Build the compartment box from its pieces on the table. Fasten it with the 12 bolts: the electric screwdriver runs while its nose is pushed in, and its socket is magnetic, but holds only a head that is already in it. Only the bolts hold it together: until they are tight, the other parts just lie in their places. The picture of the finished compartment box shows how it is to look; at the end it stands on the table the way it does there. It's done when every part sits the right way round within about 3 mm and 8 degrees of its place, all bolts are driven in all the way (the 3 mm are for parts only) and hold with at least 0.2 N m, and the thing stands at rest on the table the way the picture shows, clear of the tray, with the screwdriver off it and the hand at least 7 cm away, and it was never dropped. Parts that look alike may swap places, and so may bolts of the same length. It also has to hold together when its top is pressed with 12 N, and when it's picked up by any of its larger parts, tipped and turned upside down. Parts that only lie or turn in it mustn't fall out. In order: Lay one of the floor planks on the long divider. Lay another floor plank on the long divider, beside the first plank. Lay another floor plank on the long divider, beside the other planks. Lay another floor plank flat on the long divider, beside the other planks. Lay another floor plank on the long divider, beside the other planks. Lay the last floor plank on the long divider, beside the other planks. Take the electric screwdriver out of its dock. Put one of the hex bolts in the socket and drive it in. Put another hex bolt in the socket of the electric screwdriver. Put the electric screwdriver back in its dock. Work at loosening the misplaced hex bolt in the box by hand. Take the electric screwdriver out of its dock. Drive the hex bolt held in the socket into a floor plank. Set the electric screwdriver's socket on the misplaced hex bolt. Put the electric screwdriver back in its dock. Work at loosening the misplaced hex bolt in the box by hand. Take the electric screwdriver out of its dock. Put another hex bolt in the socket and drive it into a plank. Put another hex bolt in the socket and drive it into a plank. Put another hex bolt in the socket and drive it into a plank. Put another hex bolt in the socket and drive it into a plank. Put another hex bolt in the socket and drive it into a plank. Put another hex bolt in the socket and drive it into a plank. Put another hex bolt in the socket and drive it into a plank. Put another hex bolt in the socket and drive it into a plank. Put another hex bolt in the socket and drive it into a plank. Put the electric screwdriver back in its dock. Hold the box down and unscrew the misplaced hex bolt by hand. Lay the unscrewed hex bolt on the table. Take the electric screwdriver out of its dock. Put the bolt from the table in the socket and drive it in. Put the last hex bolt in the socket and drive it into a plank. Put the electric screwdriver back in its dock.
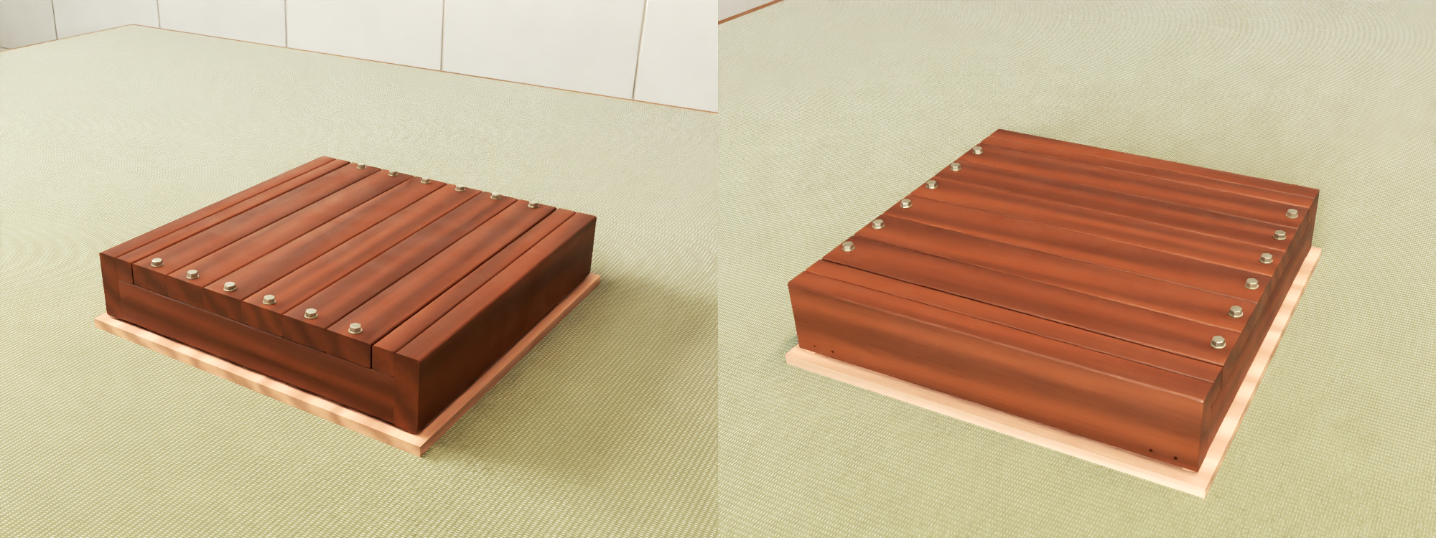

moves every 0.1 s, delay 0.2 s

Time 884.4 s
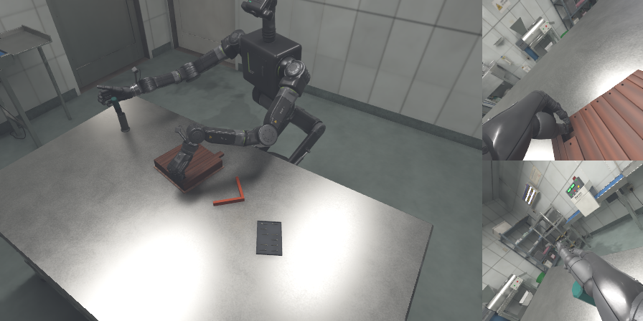C544 R338717574460512409408502540000t564596580i523581604m505584611r487578606l468568591e426725668 L432755487500600500572500569000t511462626i522451624m507455571r490459564l479460558e524725524

Lt503492497i498503499
hold
Lt501493498i499503499
L503498498
Lt499504500i498493501
